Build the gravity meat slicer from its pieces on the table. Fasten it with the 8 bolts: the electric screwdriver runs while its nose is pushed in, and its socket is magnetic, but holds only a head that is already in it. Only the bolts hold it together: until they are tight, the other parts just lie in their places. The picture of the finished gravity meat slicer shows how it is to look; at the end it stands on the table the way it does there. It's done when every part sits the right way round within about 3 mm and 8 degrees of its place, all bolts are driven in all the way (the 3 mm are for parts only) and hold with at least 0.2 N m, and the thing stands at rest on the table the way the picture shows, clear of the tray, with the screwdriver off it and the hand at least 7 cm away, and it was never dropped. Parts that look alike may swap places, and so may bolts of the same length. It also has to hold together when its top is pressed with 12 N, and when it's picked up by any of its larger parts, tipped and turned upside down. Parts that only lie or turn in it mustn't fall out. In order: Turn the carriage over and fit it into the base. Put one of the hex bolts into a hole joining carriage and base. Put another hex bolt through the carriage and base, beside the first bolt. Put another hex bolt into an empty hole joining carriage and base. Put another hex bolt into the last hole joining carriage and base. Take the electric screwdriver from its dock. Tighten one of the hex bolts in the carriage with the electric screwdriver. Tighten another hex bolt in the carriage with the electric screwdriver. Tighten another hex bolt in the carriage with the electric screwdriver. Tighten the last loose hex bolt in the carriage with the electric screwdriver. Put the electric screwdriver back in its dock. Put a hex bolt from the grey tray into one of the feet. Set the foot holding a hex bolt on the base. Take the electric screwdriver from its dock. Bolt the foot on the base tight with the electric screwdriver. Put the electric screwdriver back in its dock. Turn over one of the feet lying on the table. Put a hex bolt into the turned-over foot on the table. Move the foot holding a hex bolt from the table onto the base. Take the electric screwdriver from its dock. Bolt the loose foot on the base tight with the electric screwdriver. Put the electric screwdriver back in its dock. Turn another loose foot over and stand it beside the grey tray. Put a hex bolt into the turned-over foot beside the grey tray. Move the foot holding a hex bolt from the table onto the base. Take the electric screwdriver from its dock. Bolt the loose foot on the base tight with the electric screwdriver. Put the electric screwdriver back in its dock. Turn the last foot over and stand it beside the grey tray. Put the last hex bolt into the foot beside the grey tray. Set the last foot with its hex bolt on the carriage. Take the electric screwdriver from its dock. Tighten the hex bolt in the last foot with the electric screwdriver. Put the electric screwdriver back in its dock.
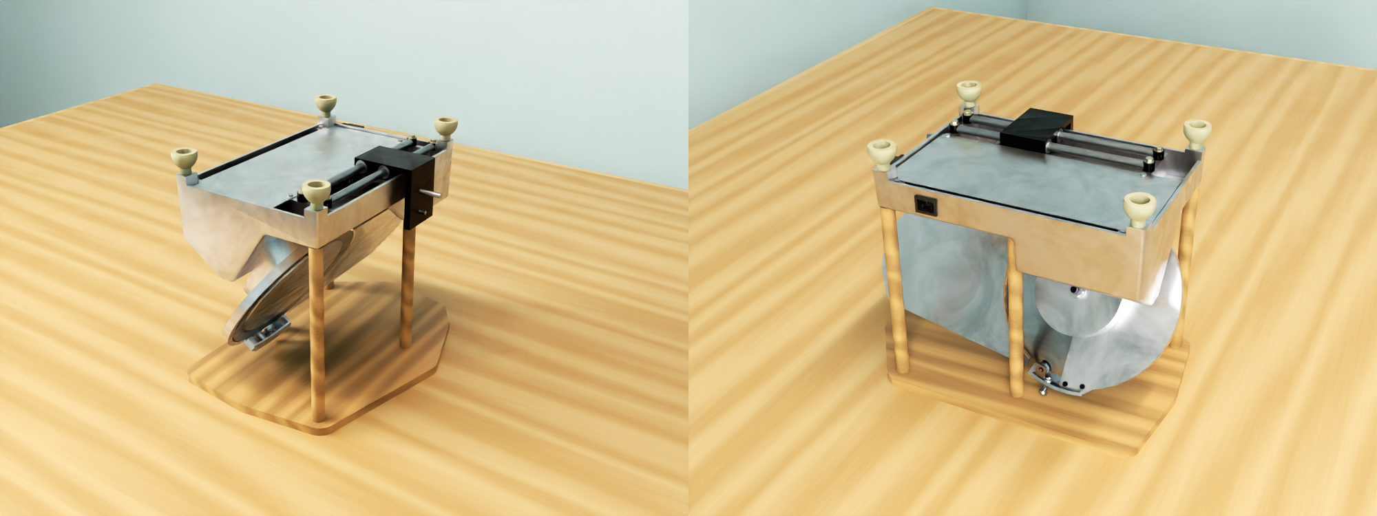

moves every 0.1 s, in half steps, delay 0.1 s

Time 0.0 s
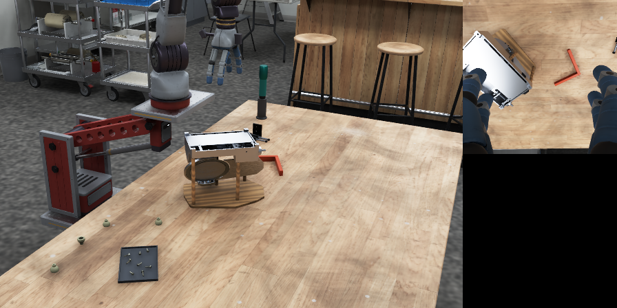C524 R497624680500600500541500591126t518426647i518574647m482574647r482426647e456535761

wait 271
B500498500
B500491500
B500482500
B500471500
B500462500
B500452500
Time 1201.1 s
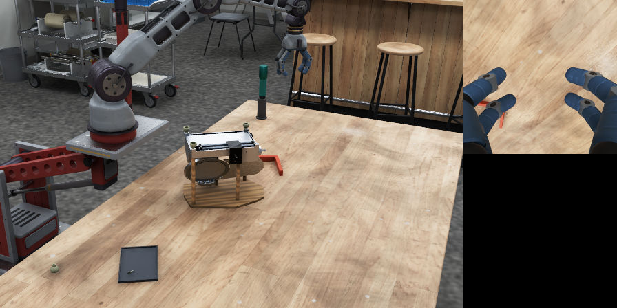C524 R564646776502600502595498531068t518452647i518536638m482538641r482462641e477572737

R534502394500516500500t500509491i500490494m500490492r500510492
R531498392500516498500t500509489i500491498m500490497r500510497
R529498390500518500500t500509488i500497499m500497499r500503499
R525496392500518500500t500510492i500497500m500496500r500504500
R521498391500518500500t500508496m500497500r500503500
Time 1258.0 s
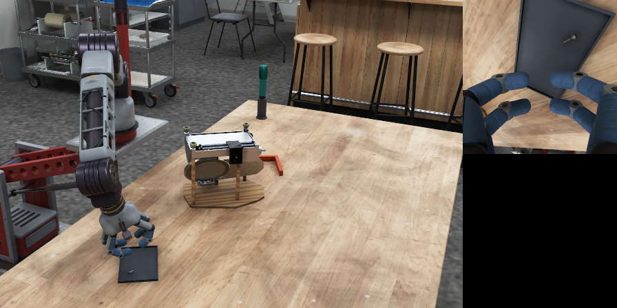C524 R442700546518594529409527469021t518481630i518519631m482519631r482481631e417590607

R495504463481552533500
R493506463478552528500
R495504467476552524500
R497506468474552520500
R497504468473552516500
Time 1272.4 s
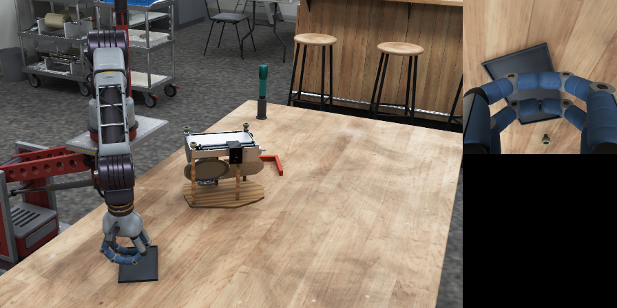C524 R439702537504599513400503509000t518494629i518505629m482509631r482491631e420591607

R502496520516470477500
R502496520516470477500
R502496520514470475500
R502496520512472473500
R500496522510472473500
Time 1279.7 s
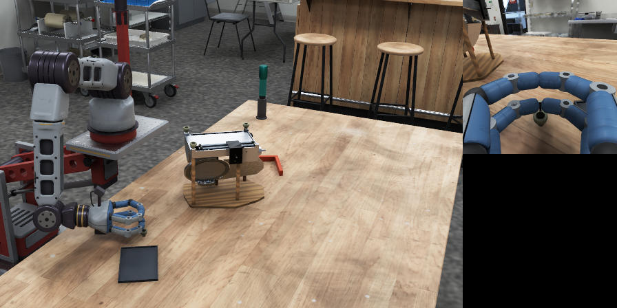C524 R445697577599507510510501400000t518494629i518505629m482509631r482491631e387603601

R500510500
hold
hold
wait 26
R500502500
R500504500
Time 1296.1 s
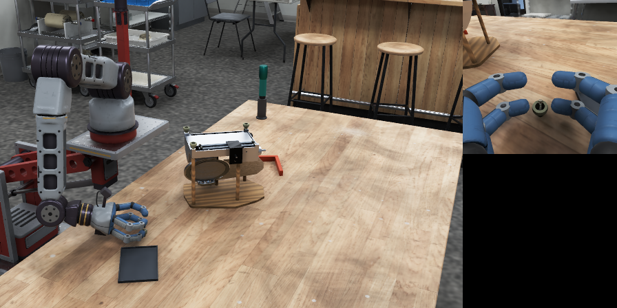C524 R446702577597524509510500400026t518479631i518521631m482521630r482479630e389597603

R508508503495500532500
R506510500498500524500
R504510500499500514500
R502508498
R500506500500500502500
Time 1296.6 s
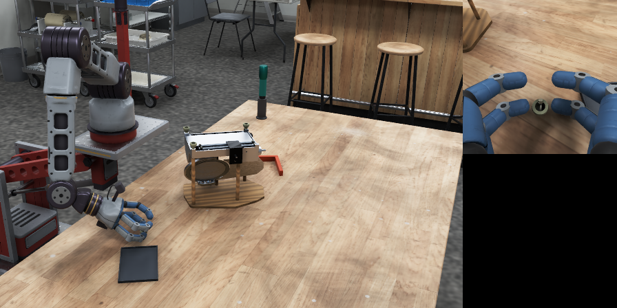C524 R448704578588546508509500400026t518479631i518521631m482521630r482479630e395587607

hold
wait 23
Rt500504500i500496500m500496500r500504500
Ri500495500m500495500
Rt500504500i500495500r500505500
Rt500503500i500495500m500495500r500505500
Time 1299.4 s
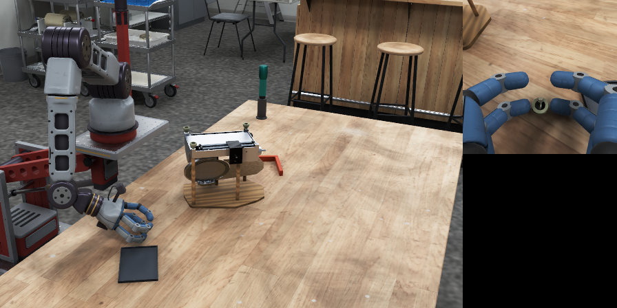C524 R448705578588547508509500400020t518482631i518518631m482518630r482482630e395588607

Rt500503500i500495500m500498500r500502500
Rt500503500i500495500m500501500r500499500
Rt500503500i500495500m500501500
Rt500504500i500495500
Rt500504500i500495500
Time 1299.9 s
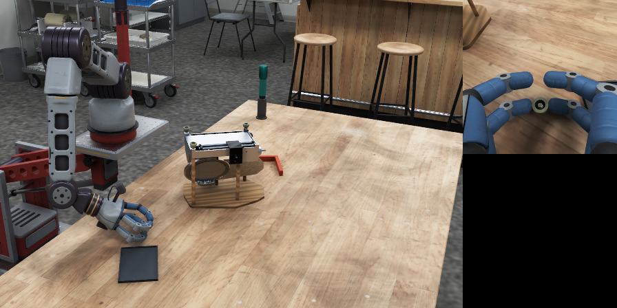C524 R448705578588547508509500400009t518486631i518511631m482518631r482482631e395588607

Rt500504500i500495500
Rt500503500i500495500
Rt500503500
Rt500503500
Rt500503500
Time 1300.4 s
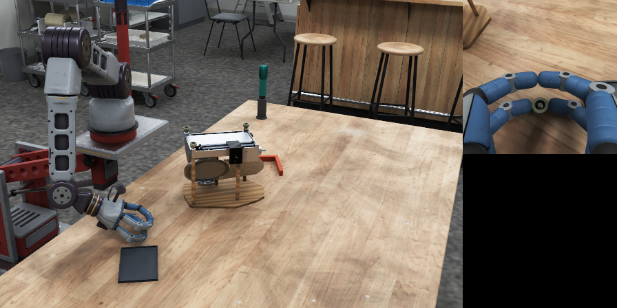C524 R448705578588547508509500400000t518492631i518505631m482518631r482482631e395588607

Rt500504500
Rt500500499i500497498m500497499r500502499
Rt500502498i500494497m500494498r500505498
Rt500502497i500494496r500506498
Ri500494497
Rm500496498
hold
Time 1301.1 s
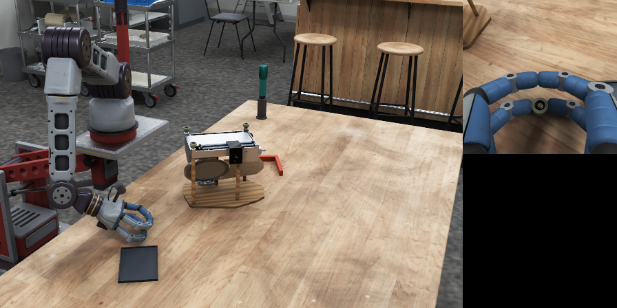C524 R448705578588547508509500400000t518492631i518504631m482516630r482484630e395588607

hold
hold
hold
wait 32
R500498500
R500494500
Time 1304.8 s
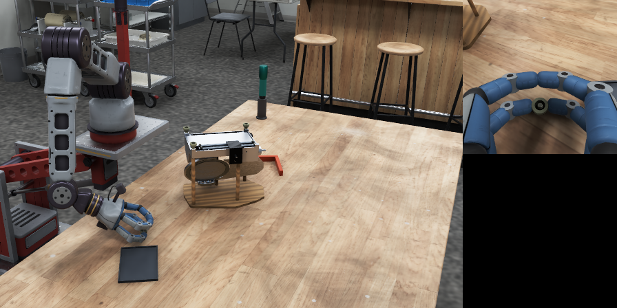C524 R448705578588547508509500400000t518492631i518504631m482516630r482484630e395588607

R500488500
R500482500
R500478500
R500478500
R502480500
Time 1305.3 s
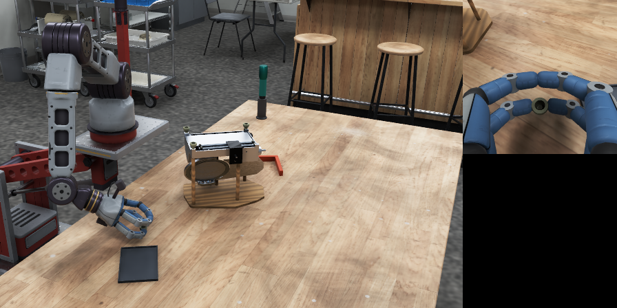C524 R448701578588547508509500400000t518492631i518504631m482516630r482484630e395584609

R502486500
hold
hold
hold
hold
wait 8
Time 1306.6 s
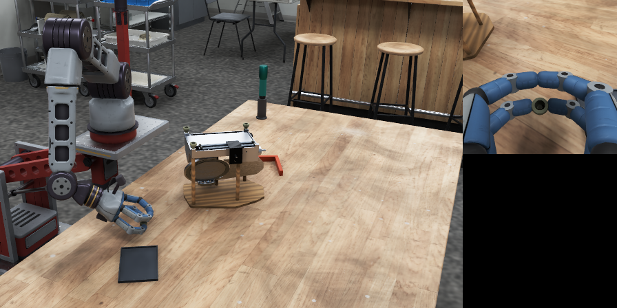C524 R448699578588547508509500400000t518492631i518504631m482516630r482484630e395583610

hold
hold
hold
hold
hold
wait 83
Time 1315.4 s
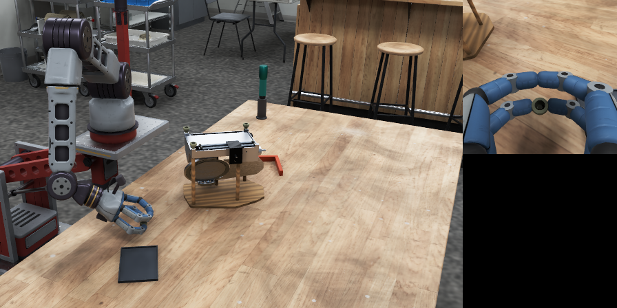C524 R448699578588547508509500400000t518492631i518504631m482516630r482484630e395583610

hold
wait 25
R500498502
R504494502500498500500
R508488505500494500500
R513480509500492500500
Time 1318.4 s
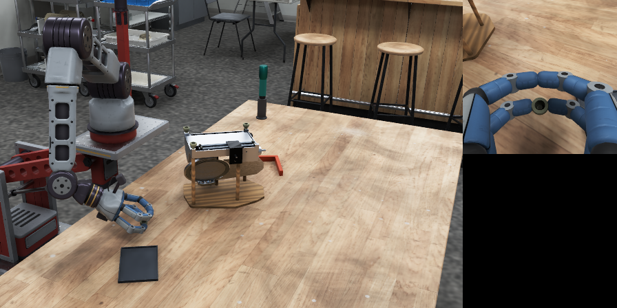C524 R449698578588547509510500401000t518492631i518504631m482516630r482484630e395582610

R519470516500488500500
R525462520500484500500
R526458520500482500500
R526454520500482500500
R530452522500480500500
